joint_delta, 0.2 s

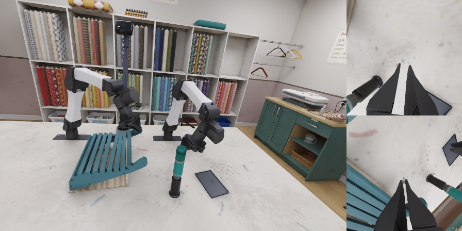R joints 56 18 79 53 85 74, 268 115 172, 20 46 -86, 22 84 50, 6. L joints -20 18 92 79 67 2, 340 327 111, 0 -41 -91, -39 84 -38, 14. Camera 990 135 556, -91 18 -37, 15 98 11

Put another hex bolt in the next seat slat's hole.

R500468513576487456494 L502506500489520431501
